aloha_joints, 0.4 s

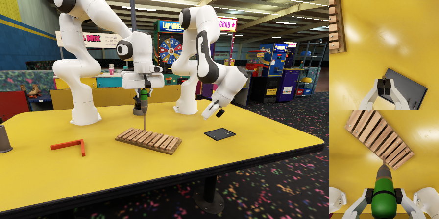R joints 27 -7 19 144 5 44 42, 372 -33 226, -2 0 -100, 1 -100 0, 36. L joints 24 13 -20 139 30 55 20, 458 280 106, -38 -31 -87, -63 78 0, 2. Camera 1155 -175 401, -91 29 -30, 30 95 1
[0.427, 0.232, -0.342, 2.425, 0.517, 0.966, 0.356, 0.02, 0.473, -0.129, 0.335, 2.510, 0.082, 0.767, 0.741, 0.45]

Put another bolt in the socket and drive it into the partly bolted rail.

[0.293, 0.321, -0.321, 2.351, 0.851, 1.261, 0.373, 0.00, 0.473, -0.131, 0.335, 2.509, 0.083, 0.769, 0.741, 0.00]
